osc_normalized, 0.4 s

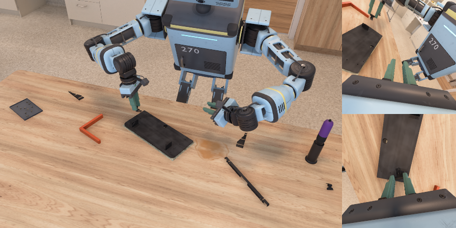R 513 -188 123, 4 19 -98, 100 -1 4, 22. L 474 124 166, -53 -77 -35, -82 37 43, 20. Base. Camera 1442 256 942, -73 -22 -65, -30 95 1

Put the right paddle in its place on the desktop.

[0.063, -0.251, -0.293, -0.235, 0.123, -0.575, 0.75, 0.000, 0.000, 0.000, 0.000, 0.000, 0.000, 0.63, 0.000, 0.000, 0.000]
